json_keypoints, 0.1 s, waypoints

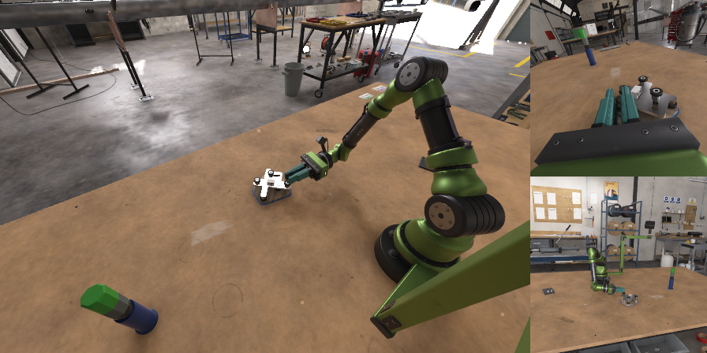R 379 102 77, 15 98 -13, 99 -15 0, 14. Camera 46 452 550, 57 -42 -70, -59 -80 0
{"arm": {"points": [360.2, -15.3, 92.3, 361.9, 104.8, 76.8, 395.1, 99.7, 76.9]}}

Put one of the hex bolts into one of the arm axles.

{"arm": {"points": [361.5, -15.8, 89.0, 365.0, 103.8, 71.9, 393.6, 99.5, 71.8]}}
